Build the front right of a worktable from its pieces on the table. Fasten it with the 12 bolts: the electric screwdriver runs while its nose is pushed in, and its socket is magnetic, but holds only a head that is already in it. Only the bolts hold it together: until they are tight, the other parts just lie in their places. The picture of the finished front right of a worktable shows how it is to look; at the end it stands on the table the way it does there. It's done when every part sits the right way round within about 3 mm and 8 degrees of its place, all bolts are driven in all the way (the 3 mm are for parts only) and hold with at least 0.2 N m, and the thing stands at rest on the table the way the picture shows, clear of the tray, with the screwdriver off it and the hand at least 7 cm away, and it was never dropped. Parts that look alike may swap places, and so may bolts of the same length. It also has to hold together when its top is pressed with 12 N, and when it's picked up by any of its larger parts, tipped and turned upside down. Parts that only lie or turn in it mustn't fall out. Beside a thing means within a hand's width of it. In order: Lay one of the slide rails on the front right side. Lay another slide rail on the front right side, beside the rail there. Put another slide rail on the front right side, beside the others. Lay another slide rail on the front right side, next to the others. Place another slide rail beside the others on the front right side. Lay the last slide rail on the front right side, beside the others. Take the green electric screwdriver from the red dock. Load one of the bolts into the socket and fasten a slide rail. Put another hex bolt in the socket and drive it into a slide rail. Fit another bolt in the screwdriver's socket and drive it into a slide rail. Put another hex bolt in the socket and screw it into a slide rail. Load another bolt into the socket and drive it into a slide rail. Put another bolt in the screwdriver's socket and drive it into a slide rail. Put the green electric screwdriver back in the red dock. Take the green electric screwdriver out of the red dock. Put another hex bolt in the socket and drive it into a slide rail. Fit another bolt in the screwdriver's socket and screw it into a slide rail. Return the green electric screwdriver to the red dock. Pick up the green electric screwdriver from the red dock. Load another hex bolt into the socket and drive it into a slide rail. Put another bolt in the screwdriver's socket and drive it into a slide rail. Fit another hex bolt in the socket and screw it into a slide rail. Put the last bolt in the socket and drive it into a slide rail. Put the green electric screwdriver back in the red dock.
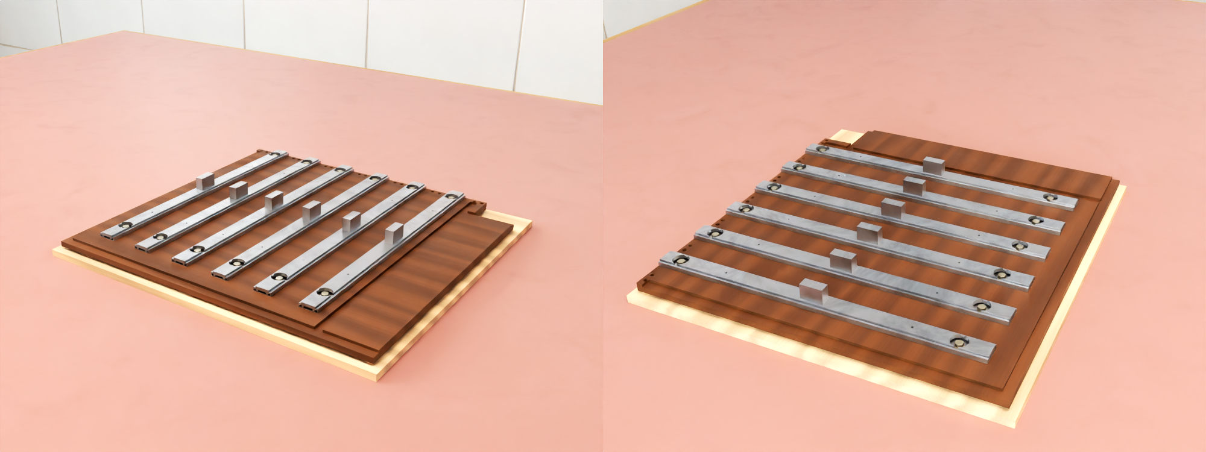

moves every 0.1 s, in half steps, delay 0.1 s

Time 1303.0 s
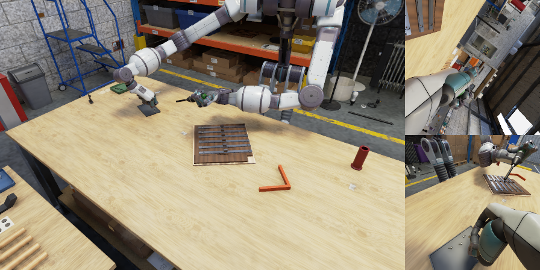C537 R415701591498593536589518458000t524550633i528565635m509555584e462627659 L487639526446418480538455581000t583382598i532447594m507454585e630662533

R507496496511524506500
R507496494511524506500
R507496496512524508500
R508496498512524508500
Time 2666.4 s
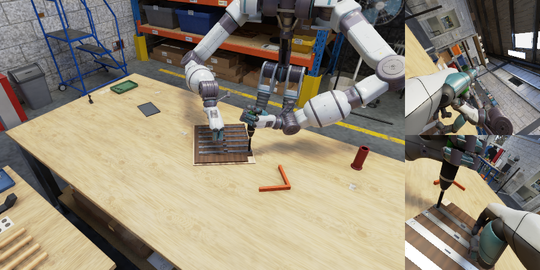C537 R513698498500600500513500401001t524543633i527573636m508554593e481652634 L538656500416479549548509587000t585383598i531442601m507451589e690615495

L500506498
hold
L500506500
L500506500
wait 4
L502504498
L502500498
L503498497
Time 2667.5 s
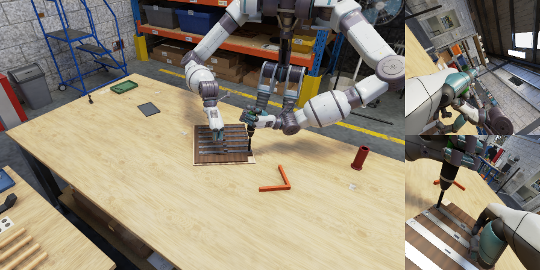C537 R513698498500600500513500401001t524543633i527573636m508554593e481652634 L538657500416479549548509587000t585383598i531442601m507451589e690614495

L503498497
hold
hold
hold
hold
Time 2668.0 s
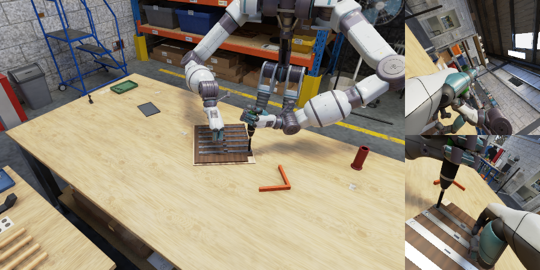C537 R513698498500600500513500401001t524543633i527573636m508554593e481652634 L539656500416478549548509587000t585383598i531442601m507451589e690614495

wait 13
L500504500
L500506500
L498508500
L498508500
L500508500
L500506500
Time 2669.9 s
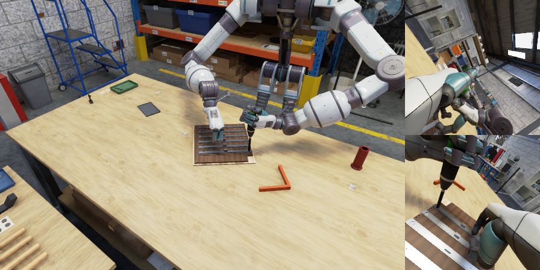C537 R513698498500600500513500401001t524543633i527573636m508554593e481652634 L538656500416478549548509587000t585383598i531442602m507451590e690615495

hold
L500502498
L503496497
L505494497
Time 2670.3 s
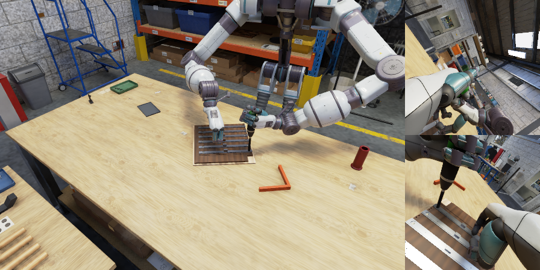C537 R513698498500600500513500401001t524543633i527573636m508554593e481652634 L538656500416479549548509587000t585383598i531442601m507451589e690615495

L503494495
hold
L500496498
L502494500
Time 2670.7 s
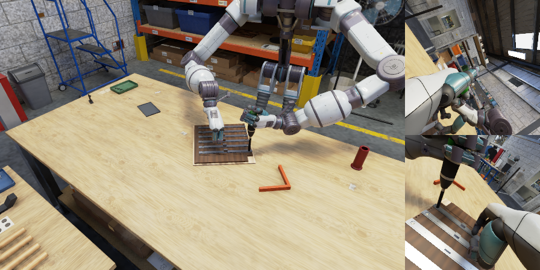C537 R513698498500600500513500401001t524543633i527573636m508554593e481653634 L539656499416477549548509587000t585383598i531442601m507451589e690614495

L504490499
L502490500e501488496
L500494502
hold
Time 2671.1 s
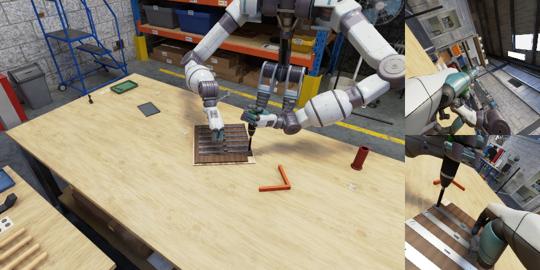C537 R513698498500600500513500401001t524543633i527573636m508554593e481652634 L539654499416477549548509587000t585383598i531442601m507451589e691613495

hold
hold
hold
hold
L500500500
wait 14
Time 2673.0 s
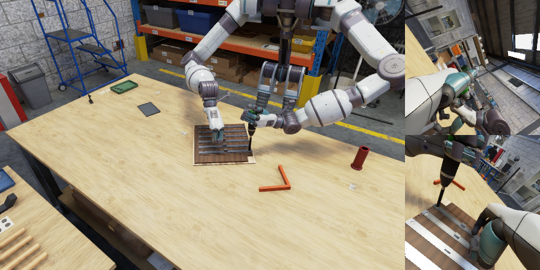C537 R513698498500600500513500401001t524543633i527573636m508554593e481653634 L539654499416477549548509587000t585383598i531442601m507451589e691613495

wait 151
L500494500
L500480500
L498468502
L498462502
L499466504
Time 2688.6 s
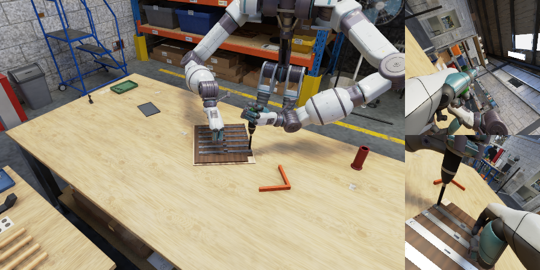C537 R513698498500600500513500401001t524543633i527573636m508554593e481652634 L539651499416477549548508587000t585383598i531442601m507451589e692612495

L500478502
hold
hold
hold
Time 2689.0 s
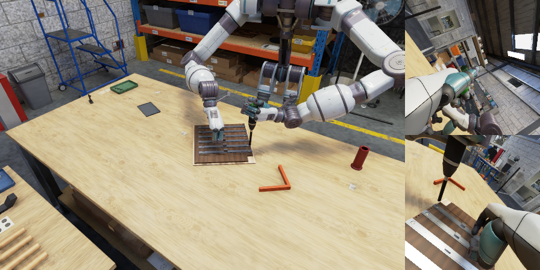C537 R513698498500600500513500401001t524543633i527573636m508554593e481653634 L539646500416477549548509587000t585383598i531442601m507451589e694610495

hold
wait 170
R500496500 L500494500
R500484500 L500476498e505484495
R496468501 L509460496
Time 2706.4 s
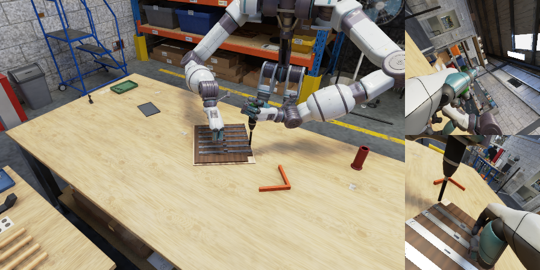C537 R513698498500600500513500401001t524543633i527573636m508554593e481652634 L539646500416477549548509587000t585383598i531442601m507451589e694610495

R485450507500502500500 L541456489498496498500
R473438516500506500500e472470510 L574462482498494498500e573464517
R461436525500508500500 L597472476500492498500
R447438530502510500500 L607482474500492498500e591464531
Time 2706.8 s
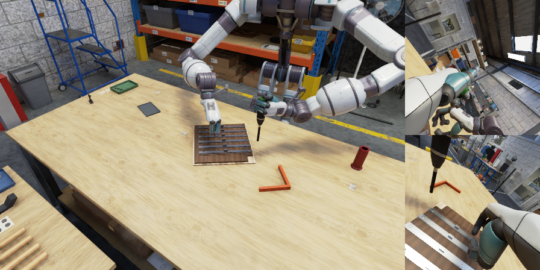C537 R508687500500600499510499401001t524543633i527573636m508554593e477649635 L549637496414477546545509589000t585383598i531442601m507451589e703604496

R442440533502512500500 L609492474500490500500
R439438532500514500500 L605488473498490500500e583466541
R439436530500514500500 L606482470498492500500
R441436529502512500500 L608480472498492500500
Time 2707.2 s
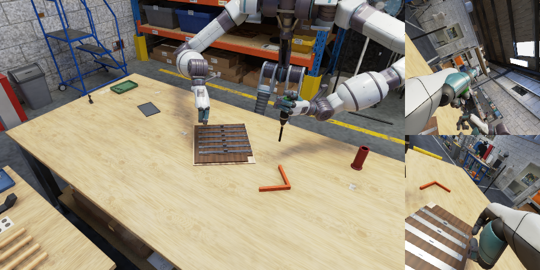C537 R496673507500600499501499400001t524543633i527573636m508554593e470642641 L572634490411477539538509592000t585383598i531443601m507451589e723597504

R441440531502512500500 L611484475500492500500e580462554
R441436531500512500500 L609482476500492500500
R441434529500512500500 L607484474498492498500
R443434529502512500500 L607490474498492498500
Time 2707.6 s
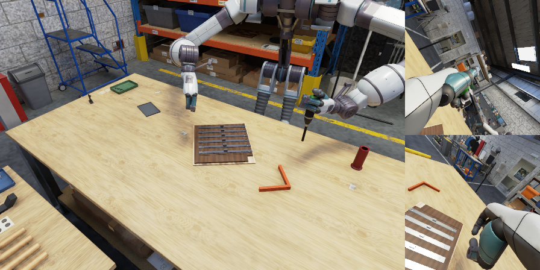C537 R483660513500600499492499400001t524543633i527573636m508554593e464634648 L596631484408477533532508594000t585383598i531443601m507452589e740589516

R443434529502512500500 L607490472498490500500
R441434531500512500500 L607490472500490500500i500501496m500498495
R439438532500514500500 L605488473500492500500
R439438532502512500500 L605488473500492500500m500498495
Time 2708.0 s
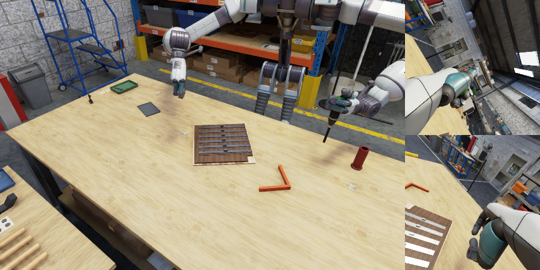C537 R471645520500600499483499401001t524543633i527573636m508554593e459625654 L619629478406477526525508597000t585383599i531443600m507452588e754582529

R438436532502512502500 L603488473500490500500
R439436530500512502500 L599488474498490498500m500498495
R448446526500510500500 L593486477498492498500
R458456522502510500500 L584488481500494500500
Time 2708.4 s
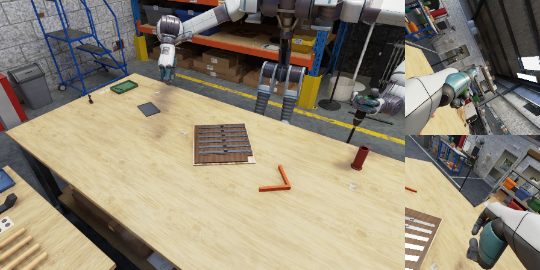C537 R458632526500600499474499403001t524543633i527573636m508554593e456617659 L641627472405477519518509598000t585383599i531443600m507452588e763576541

R465462518502508500500 L570490482500494500500e520488536
R470468515500506500500e492478510 L554492484500494498500
R483484508 L529494492e508498517
Re501488504 Lm500498495
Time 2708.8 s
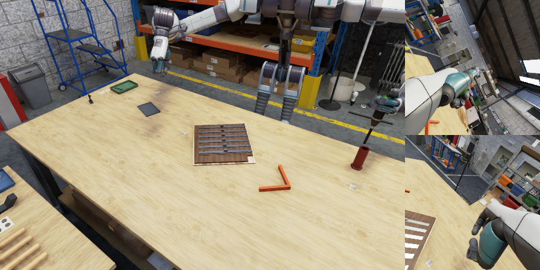C537 R451624530500600500469500405001t524543633i527573636m508554593e454613661 L655625468404477515513509599000t585383599i531443600m507453588e767573549

Le500506500
L498492498498500500500i500501497
hold
L500494500
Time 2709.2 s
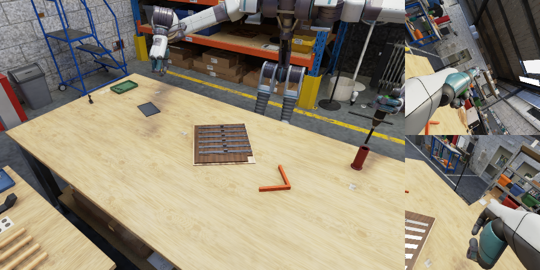C537 R451625530501600500469500405001t524543633i527573636m508554593e453612661 L655625469404477515514509599000t585383599i531444599m507453587e767573550

hold
hold
hold
hold
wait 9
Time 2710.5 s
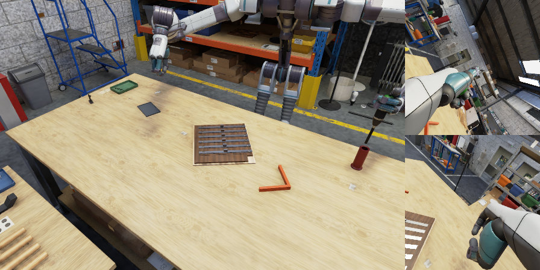C537 R451624530500600500469500405001t524543633i527573636m508554593e453612661 L655625469404477515514509599000t585383599i531444599m507453587e767573550

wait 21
L498506498501500496500
L495516495501500494500
L494530493501500494500
L496540493501500494500
L499548496
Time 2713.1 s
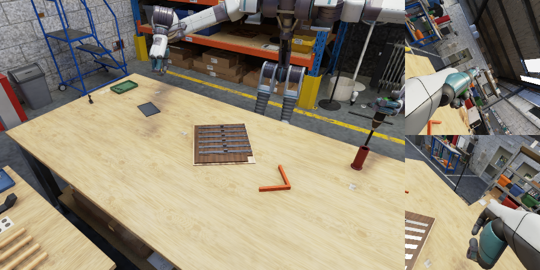C537 R451624530500600500469500405001t524543633i527573636m508554593e453612661 L655629468403479515514508599000t585383599i531444599m507453587e766574548

L500554498499498496500
L498558500
L498558498
L496554499e475518462
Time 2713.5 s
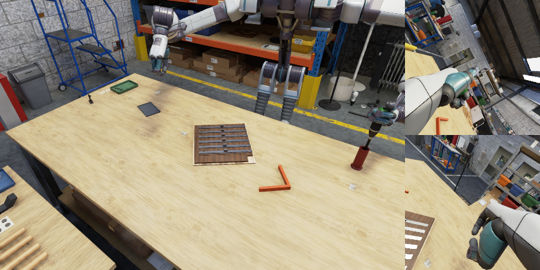C537 R451624530500600500469500405001t524543633i527573636m508554593e453612661 L655640467403481514513508599000t585383599i531444599m507453587e763577542

L496544499
L498524498
hold
hold
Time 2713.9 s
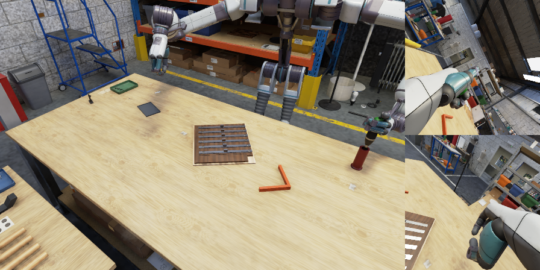C537 R451625530500600500469500405001t524543633i527573636m508554593e454611662 L654650466403481514513507599000t585383599i531444599m507453587e758581535

R498496502
hold
hold
L500500500
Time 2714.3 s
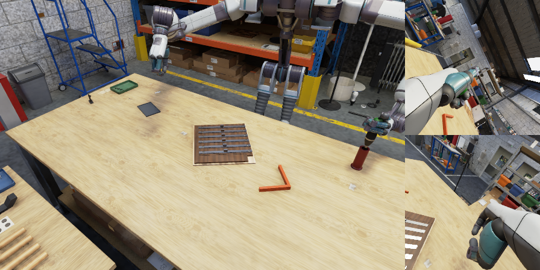C537 R451624530500600500469500405001t524543633i527573636m508554593e454611662 L654650467403481514513507599000t585383599i531444599m507453587e758581536

L500506500
L500510502
L500510502
L500510502
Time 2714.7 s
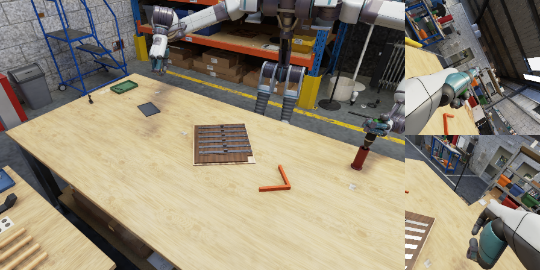C537 R451624530500600500469500405001t524543633i527573636m508554593e454611662 L654652467403481514513507599000t585383599i531444599m507453587e758581535

L498510502
L498508502
L498508502
L500510500
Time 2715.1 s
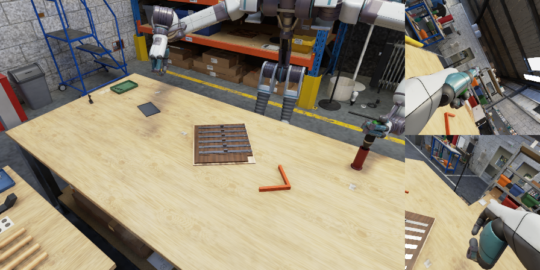C537 R451624530500600500469500405001t524543633i527573636m508554593e454611662 L654654467403481514513507599000t585383599i531444599m507453587e757583534

L500510500
L500510500
L500510498
L500510498
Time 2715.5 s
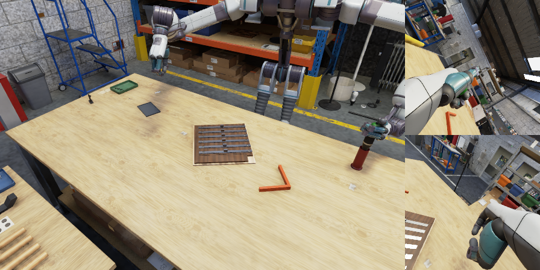C537 R451624530500600500469500405001t524543633i527573636m508554593e454611662 L654657467403481514513507599000t585383599i531444599m507453587e756584533

L500510500
L500498500
hold
hold
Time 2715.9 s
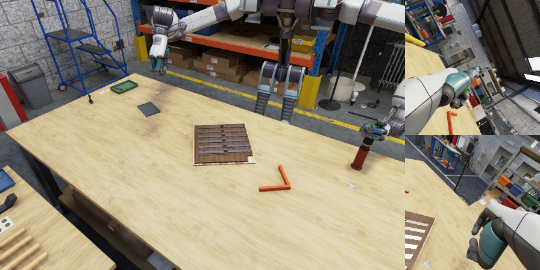C537 R451624530500600500469500405001t524543633i527573636m508554593e454611662 L654657467403481514513507599000t585383599i531444599m507453587e755584532

hold
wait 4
L500500500500502500500i500500499m500498498
Li500492511m500489520
Li501475524m500465541
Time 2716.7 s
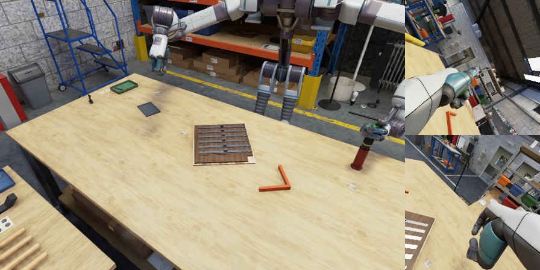C537 R451624530500600500469500405001t524543633i527573636m508554593e454611662 L654657467403480515513507599000t585383599i531444600m507453588e755584532

L498498500i500459527m500450545
Li500471517m500459528
Li502484507m500478510
Li502492502m500487503
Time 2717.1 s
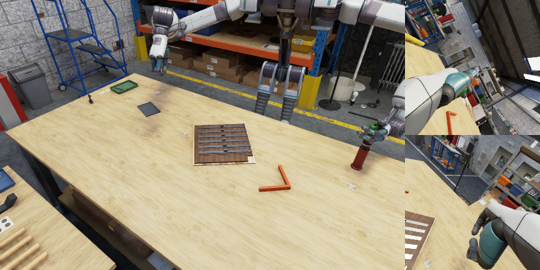C537 R451624530500600500469500405001t524543633i527573636m508554593e454611662 L654657467403481515514507599000t583382599i531406628m507405636e755584532

hold
Li501495500
Lm500498500
hold
hold
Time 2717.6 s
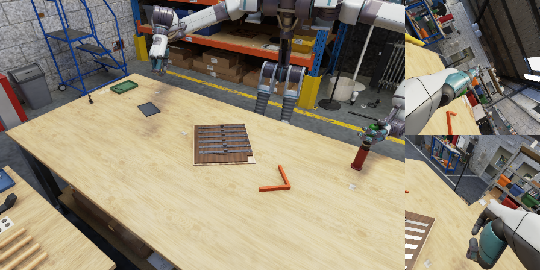C537 R451624530500600500469500405001t524543633i527573636m508554593e454611662 L654657467403481515514507599000t583382599i533399630m507395638e755584532

L502500500
L505504503501500496500
L508506507500500492500
L510506506500498492500
L511506504502498491500
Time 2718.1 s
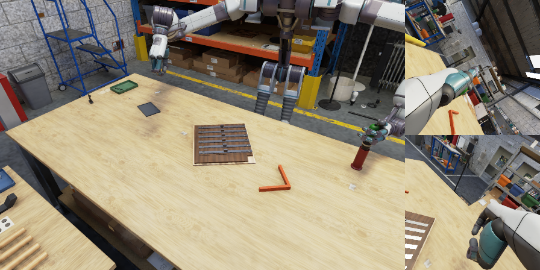C537 R451624530500600500469500405001t524543633i527573636m508554593e454611662 L655658468402484515514506599000t583382599i533399630m507395638e756584533

L509508504502500491500
L509506504503500493500
L508506507503500493500
L508506507502500491500
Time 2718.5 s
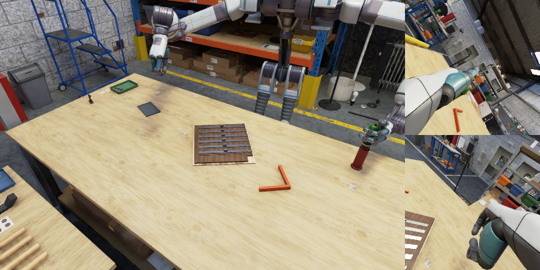C537 R451624530500600500469500405001t524543633i527573636m508554593e454611662 L657660469402489514513504599000t583382599i533399630m507395638e758582535

L510506506500500492500
L509508504500500492500
L509508504502500491500
L507506505502500491500
